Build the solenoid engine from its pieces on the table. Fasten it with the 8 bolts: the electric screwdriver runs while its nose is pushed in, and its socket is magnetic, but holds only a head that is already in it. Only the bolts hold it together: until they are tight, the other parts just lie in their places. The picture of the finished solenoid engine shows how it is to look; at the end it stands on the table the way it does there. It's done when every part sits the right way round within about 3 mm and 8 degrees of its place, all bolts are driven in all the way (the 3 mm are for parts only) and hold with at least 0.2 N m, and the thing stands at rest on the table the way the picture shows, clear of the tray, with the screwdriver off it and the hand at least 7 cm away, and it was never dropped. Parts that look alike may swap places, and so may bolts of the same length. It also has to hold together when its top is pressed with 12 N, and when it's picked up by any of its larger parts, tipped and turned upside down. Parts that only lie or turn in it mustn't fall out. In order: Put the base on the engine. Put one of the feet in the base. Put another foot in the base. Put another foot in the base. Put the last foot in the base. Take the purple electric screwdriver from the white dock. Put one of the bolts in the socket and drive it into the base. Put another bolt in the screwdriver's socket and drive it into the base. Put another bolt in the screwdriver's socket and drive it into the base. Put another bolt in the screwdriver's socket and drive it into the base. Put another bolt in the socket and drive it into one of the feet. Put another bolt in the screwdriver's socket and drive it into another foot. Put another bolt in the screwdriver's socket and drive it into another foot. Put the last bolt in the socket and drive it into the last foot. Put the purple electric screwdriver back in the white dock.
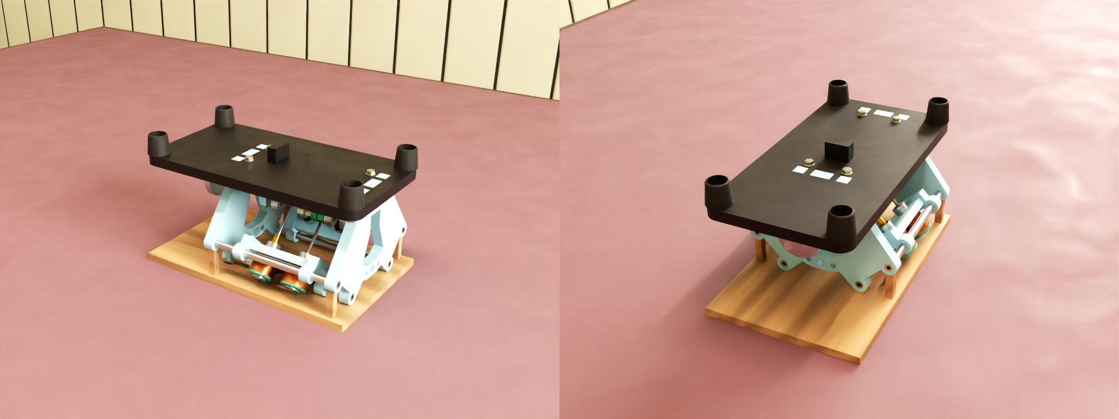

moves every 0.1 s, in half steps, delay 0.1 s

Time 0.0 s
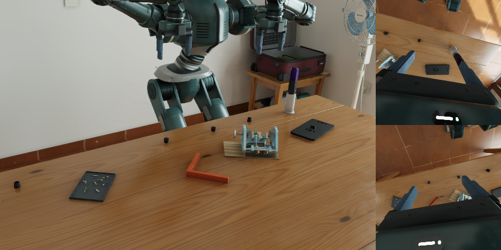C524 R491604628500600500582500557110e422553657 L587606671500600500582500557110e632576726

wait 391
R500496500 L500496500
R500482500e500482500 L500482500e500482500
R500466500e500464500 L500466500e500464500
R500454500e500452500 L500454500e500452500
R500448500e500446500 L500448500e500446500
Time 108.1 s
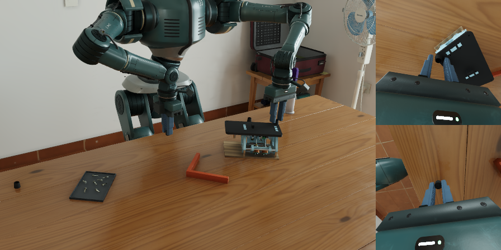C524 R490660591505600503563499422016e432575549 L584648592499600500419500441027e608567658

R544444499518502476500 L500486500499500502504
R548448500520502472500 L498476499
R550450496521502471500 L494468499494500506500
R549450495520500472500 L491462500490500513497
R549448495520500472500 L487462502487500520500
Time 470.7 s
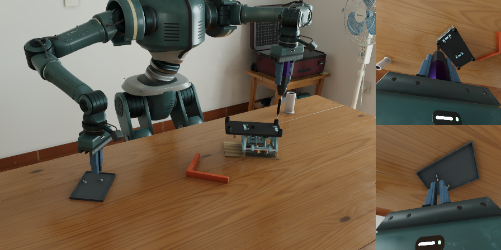C524 R439665521500600501466501406008e388591573 L584613591499600500418499443032e610566661

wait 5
L499500502
L499504502
L499506502
L499508502
L497508501
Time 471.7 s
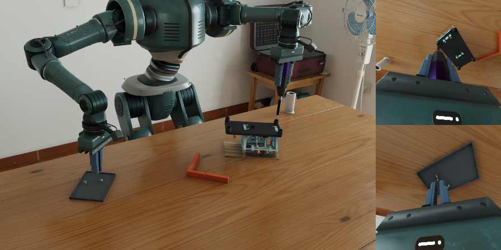C524 R439665521500600501465501406008e388591573 L584614591499600500418499443032e610567662

L497510501
L497508501
L499506502
L500506500
L498508499
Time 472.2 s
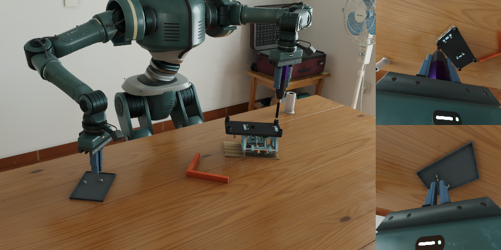C524 R439665521500600501465501406008e388591573 L584617591499600500418499443032e610568662

L498506499
L498502499
L500500500
hold
L502500501
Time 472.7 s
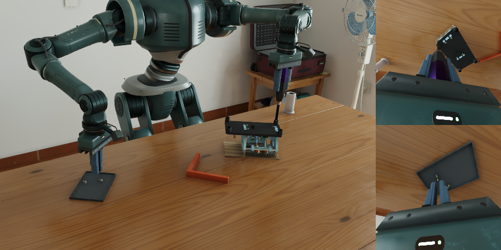C524 R439665521500600501465501406008e388591573 L584619591499600500418499443032e610569661

L503502499
L501506498
L500508500
L500508500
L500498500
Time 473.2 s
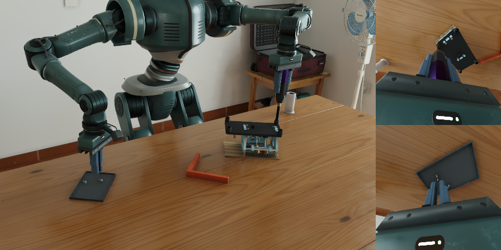C524 R439665521500600501466501406008e388591573 L584620591499600500418499443032e610569661

hold
hold
hold
hold
hold
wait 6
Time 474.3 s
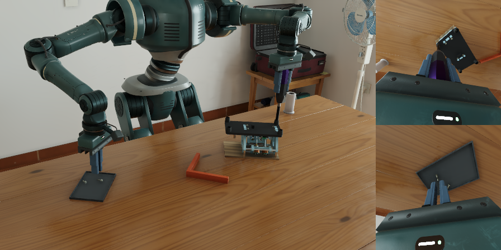C524 R439665521500600501466501406008e388591573 L584620591499600500418499443032e610569661

hold
L502500501
hold
hold
L500500500
L498500499
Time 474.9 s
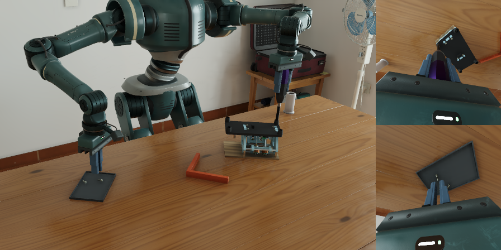C524 R439665521500600501465501406008e388591573 L584620591499600500418499443032e610569662

L497500501
hold
hold
L500502500500500500500
hold
hold
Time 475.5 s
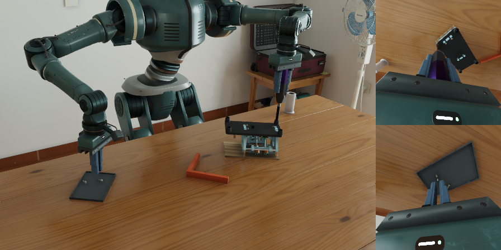C524 R439665521500600501465501406008e388591573 L584620591500600500418500443032e610569662

L500500500
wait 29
R500506500
R502516501
R502524501
R501526498
R501522498
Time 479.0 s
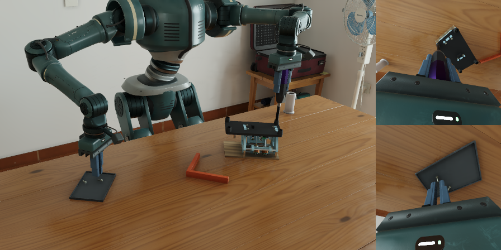C524 R439668522500600501465501406008e389593573 L584620591500600500418500443032e610569662

R500516500
R500512500
R500510500
hold
R502502501
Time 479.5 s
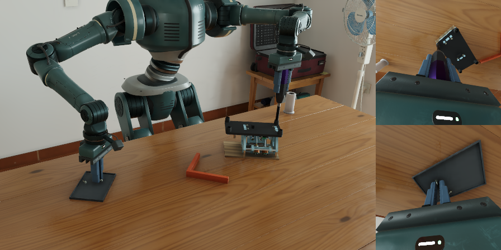C524 R439672521500600501465501406008e390595573 L584620591500600500418500443032e610569662

R502500501500500500491
hold
hold
hold
hold
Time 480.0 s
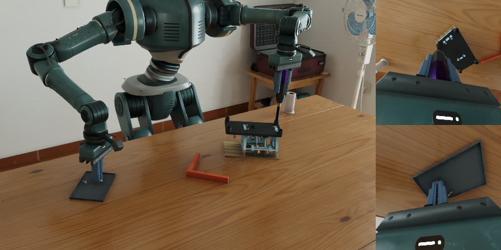C524 R439672521500600501465501406002e390595573 L584620591500600500418500443032e610569662

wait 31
L500502500
L500506500
L500508500
L500508500
L500508500
L500508500
L500508500
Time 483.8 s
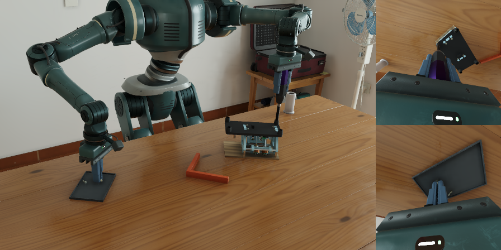C524 R439672521500600501465501406002e390595573 L584620591500600500418500443032e610570662

L500510500
hold
hold
hold
hold
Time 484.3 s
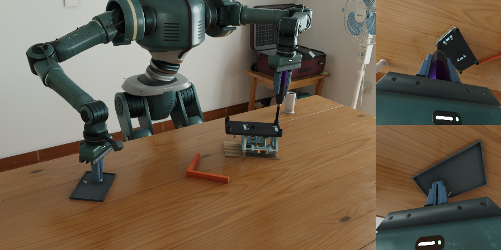C524 R439672521500600501465501406002e390595573 L584621591500600500418500443032e610570661

L500510500
hold
hold
hold
hold
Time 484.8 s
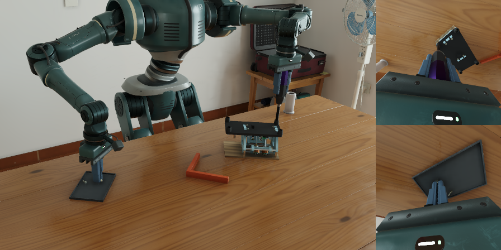C524 R439672521500600501465501406002e390595573 L584621591500600500418500443032e610570661

Le501532498
R500494500
R500486500
R508474502501498498500 L500508500
R518464508505494496500
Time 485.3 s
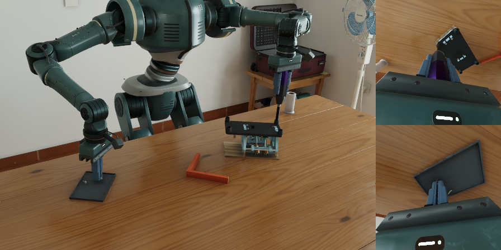C524 R439670522500600501466501406002e389595573 L584621591500600500418500443032e610574661

R537460516511488492500 L500510500
R558464523516480488500
R577472530519472483500 L500510500
R590480532523468479500
R595484535523468476500
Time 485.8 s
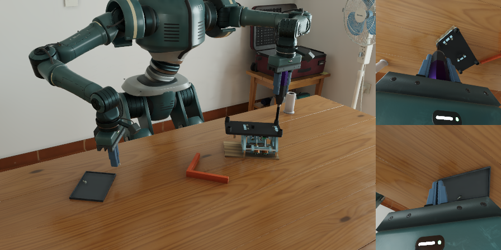C524 R457660529512598517488519403002e396599569 L584621591500600500418500443032e610574661

R597484536521468475500 L500510500
R597482536520468472500
R598480539520470472500
R597480540518470471500
R593480538516472468500 L500510500
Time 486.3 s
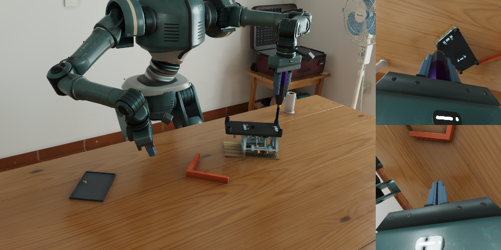C524 R484655539527587541525535410002e411610564 L584622591500600500418500443032e610574661

R592478536515474465500
R595474535515474465500
R596472533513474464500
R598472534514476462500 L500510500
R598472534513478461500
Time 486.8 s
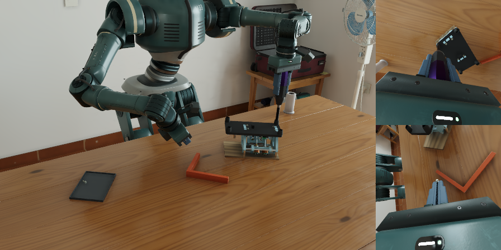C524 R508648548540570559555533424002e425616562 L584622591500600500418500443032e610574661

R593472534511480460500
R592474536511482460500
R596478538509484459500 L500510500
R593482534509486459500
R583488528509488464500
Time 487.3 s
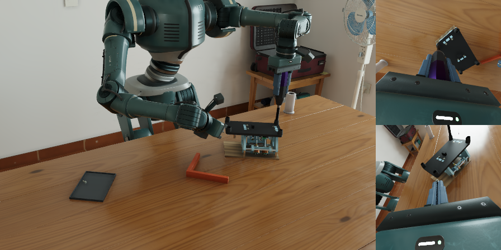C524 R537641559551542575579512440002e450622564 L584622591500600500418500443032e610574661

R567498528507492472500
R552512529504496481500
R541520532501498489500 L500510500
R534522533
R527522533
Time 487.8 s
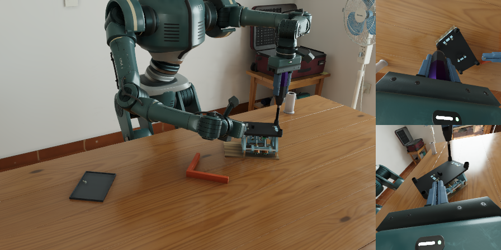C524 R551643567553531579583500444002e461623568 L584622591500600500418500443032e610574661

R522522531500500500500
R515518522
R510514510 L500510500
R505512503
R502510501
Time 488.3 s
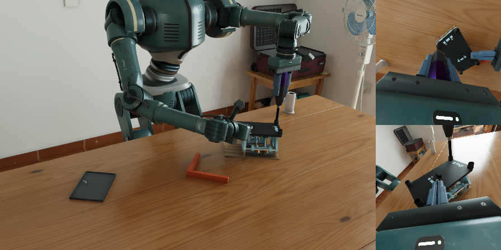C524 R555648573553531579583500444002e464626571 L584622591500600500418500443032e610574661

R500508500 L500510500
hold
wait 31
L500508500
L500506500
L502502501
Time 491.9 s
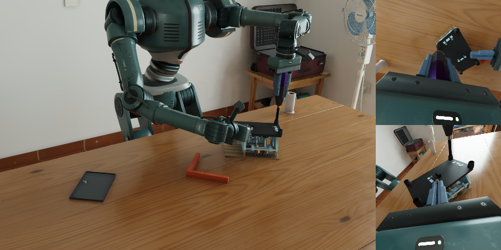C524 R555648573553530579583500444002e464626571 L584622591500600500418500443032e610574661

L502496501
L502488501
L500476500
L493456501500502500500
L483450497500506500500
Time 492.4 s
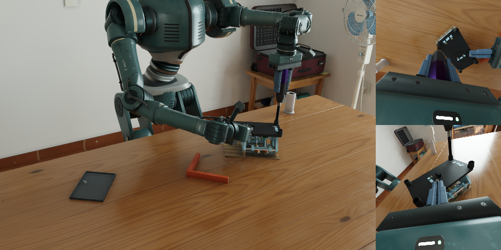C524 R555648573553530579583500444002e464626571 L584618591499600500417499444032e610573661

R497500498 L463454493500512500500
R496496495 L444462489500518500500
R492484486 L426472484500524500500
R486472476 L412480481500528500500
R474470469e486492492 L406484480500530500500
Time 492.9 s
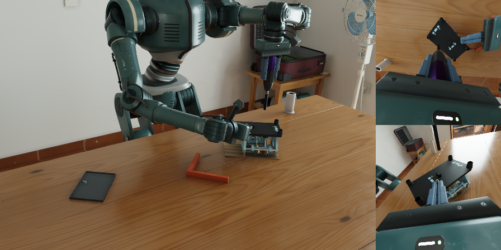C524 R553645570553531579583500444002e463625570 L567608588500600500408500461032e605567651

R461470471501502498500 L405482481500530500500
R448474487505506496500 L404480483500530500500
R436478503507510495500 L402482482500530500500
R425488520507514495500 L402482482500532500500
R416494531508516493500 L408484485499532502500
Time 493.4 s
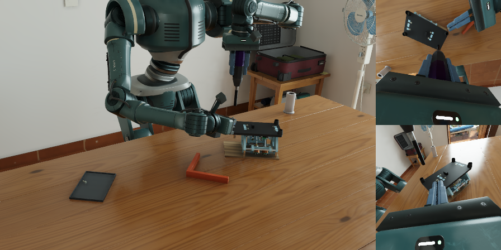C524 R540639567559527576579500439002e451628570 L542604583500600501401500486032e595564638

R414498535509516491500 L408484485499530502500e442466456
R416500536509516491500 L407486482500530500500
R423500531508514493500 L415492484500528500500e437478460
R434500525508512493500 L429500488499522502500
R452500517506508494500 L452508492497516501500
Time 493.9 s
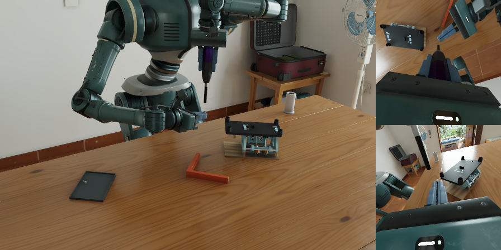C524 R518638576572517568569500427002e421635583 L518601579500600501401500515032e578558625

R469502510504506497500 L471518495500510500500
R484502505 L486520497500504500500
L496516500
L500508500
R502498501
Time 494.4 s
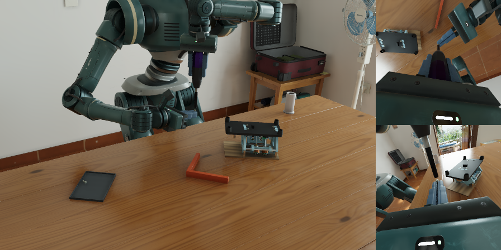C524 R512638578575514565566500425002e411634589 L512605578500600500402500521032e572560622

L500498500
R500500500
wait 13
L500500500
L499502497
L497504498
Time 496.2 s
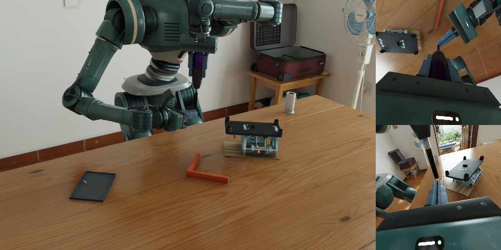C524 R512638578574514565566500425002e411634588 L512606578500600500402500521032e572560622

L497504501
L499502502500488500500
L502502501500472500500
L502500501500464500500
L501500503500462500500
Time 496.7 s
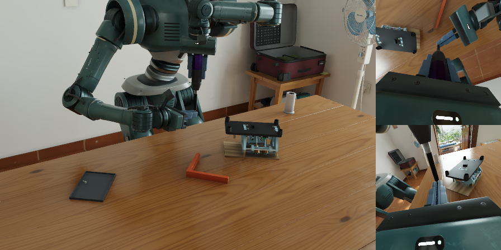C524 R512638578574515565566500425001e411634588 L511607578500600500400500507032e572560622

L499500502500462500500
L497500501500462500500
L497500501500462500500
L498500499500462500500
L500500500500462500500
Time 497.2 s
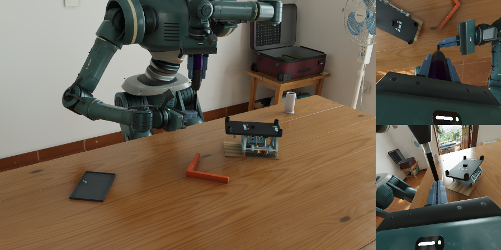C524 R512638578574515565566500425001e411634588 L511607578500600500403500474032e572559622

L500500500500462500500
R500498500501500498500 L499500502500462500500
L499500502500462500500
L500500500502462501500
L502500501502462501500
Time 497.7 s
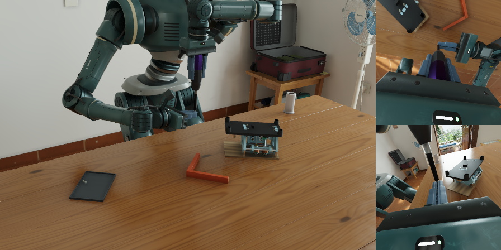C524 R512638578574514565566500425001e411634589 L511607578500600499420500440032e572558622

L499500502500462500500
L499500502500462500500
L497500501502462501500
L497498501502462501500
L497496501502462501500
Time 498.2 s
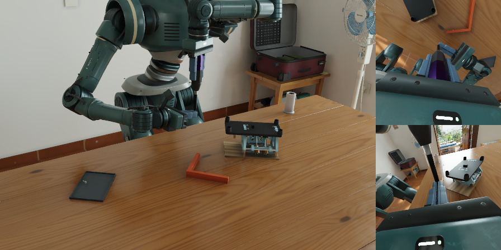C524 R512638578574514565566500425002e412634588 L511607578500600499450500413032e572556622

L500498500502464501500
L500498500502462501500
L501498503500462500500
L501498503500474500500
L501498503502490501500
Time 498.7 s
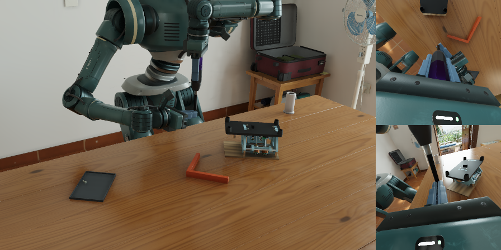C524 R512638578574514565566500425001e412634589 L511607578500600499481499402032e571555622

hold
hold
hold
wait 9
R500502500500500500515
R500502500500500500508
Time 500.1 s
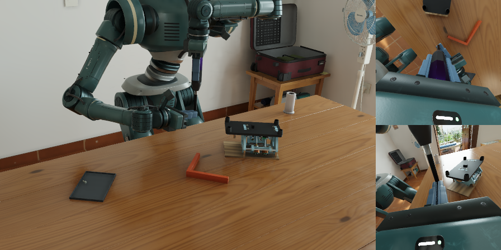C524 R512638578574514565566500425008e412634589 L511607578500600500485500401032e572555623

hold
hold
hold
R498500499
R495500497
R488500489500500504500
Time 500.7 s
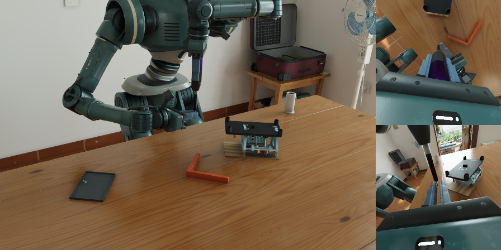C524 R511638578574514565566500425010e411634589 L511607578500600500485500401032e572555622

R480502482501502507500 L501496498
R465506472500504516500 L511498497500508500500
R450510463501504528500 L523502497500520500500
R443514459503506536500 L542504494500536500500
R439520457503510543500 L563504489500552500500
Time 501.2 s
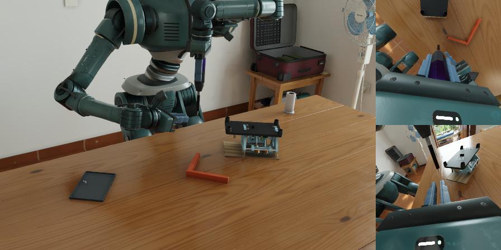C524 R500641569573528563562514422010e404626584 L516608577500600500470500405032e575556624

R437522453503514548500 L578506488500564500500
R435522452502516549500 L586506489500570500500
R434522454500516548500 L579508487500562500500
R433520456500518546500 L562512484500550500500
R433522456498522545500 L539512487498534499500
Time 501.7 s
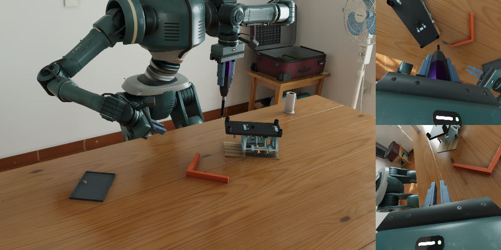C524 R484646558563556554540537416010e395614580 L536610574499600500426500433032e585560629

R431524455498524545500 L519512495500518500500
R431524455496524544500 L508506498
R431522452494526543500 L502500497500502500500
R432524450494528540500
R432526450492530539500
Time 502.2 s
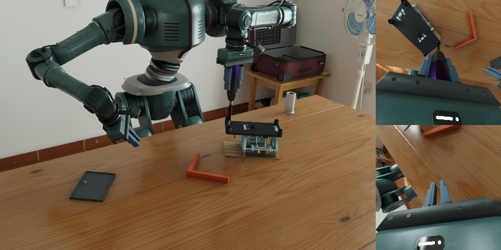C524 R465653545545580539500543410010e388600577 L540613572499600500418500443032e587562631

R434522454490530538500 L499498502
R436518455488532537500
R433518451487534536500
R432518450485534535500
R433518449484534532500
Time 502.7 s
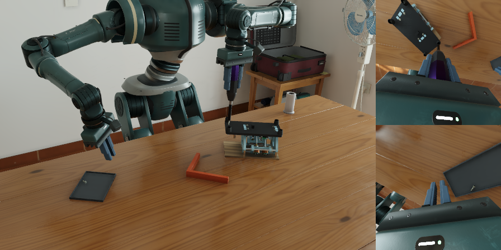C524 R444659530520597517455524414010e385590577 L540613572499600500418500443032e587562631

R434520450483532530500
R442520456484528525500
R454518467487522520500
R470516481490516513500
R486514492494508506500
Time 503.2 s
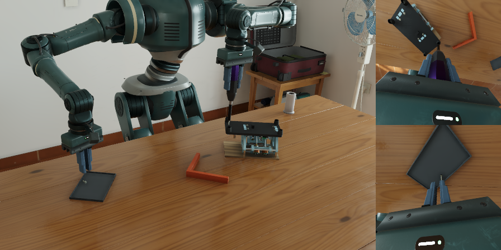C524 R430664520501600502433503425010e385590576 L540613572499600500418500443032e587562631

R495508497
hold
hold
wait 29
L501500498
L502504497
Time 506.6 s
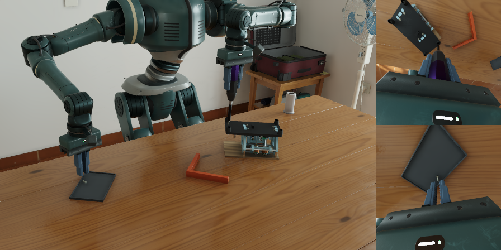C524 R429665519500600501432500427010e385590576 L540613572499600500418500443032e587562631

L502506497
L501508498
L500508500
L499508502
L499508502
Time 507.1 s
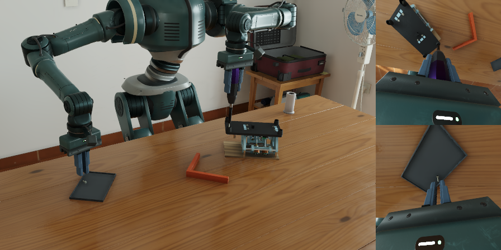C524 R429665519500600501432500427010e385590576 L540616572499600500418500443032e587564630

L500506500
L500506500
L500506500
L500506500
hold
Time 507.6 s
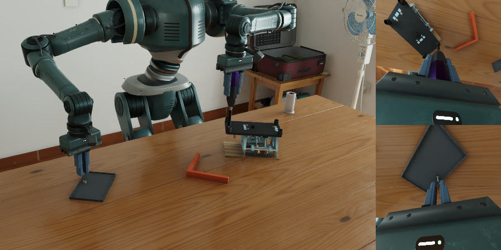C524 R429665519500600501432500427010e385590576 L540618572499600500418500443032e587565630

hold
L502498501
L500502500
L500506500
L499508502
L499508502
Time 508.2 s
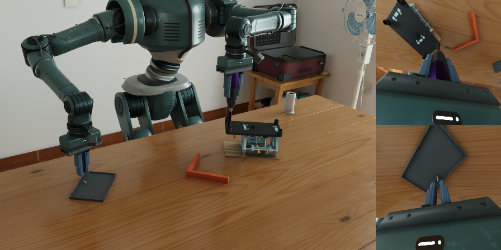C524 R429665519500600501432500427010e385590576 L540619572499600500418500443032e587566630

L499508502
L500498500
hold
hold
hold
